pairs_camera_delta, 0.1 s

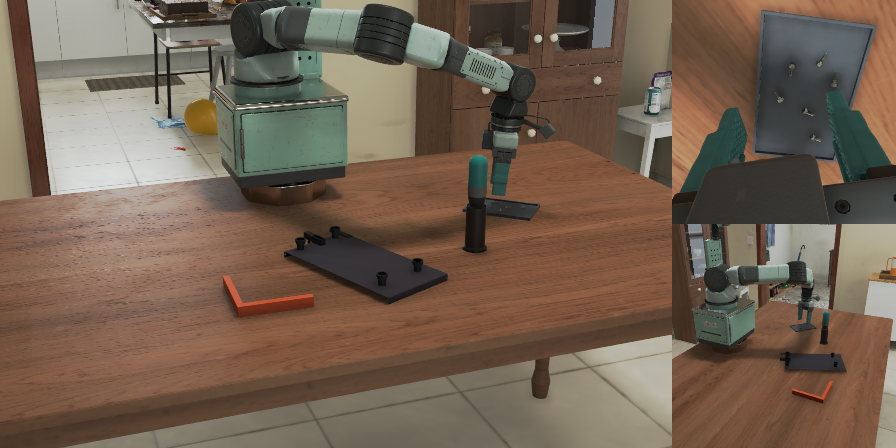R 349 -86 1989, -7 93 36, 12 -35 93, 64. Camera 685, -1 -94 -35

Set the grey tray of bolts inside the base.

position x=+16 y=+10 z=+13 rotation rx=-0.5 ry=+9.3 rz=+0.9
